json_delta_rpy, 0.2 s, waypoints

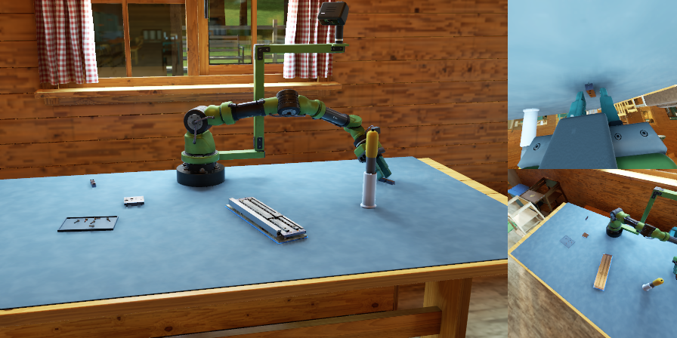R 147 623 26, 64 30 -71, -43 90 0, 29. Camera 1844 -194 570, -94 20 -28, 20 98 0

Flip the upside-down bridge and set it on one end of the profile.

{"arm": {"position": {"x": 1.3, "y": 0.6, "z": -7.1}, "rotation": {"roll": -0.2, "pitch": -0.1, "yaw": -0.4}}}
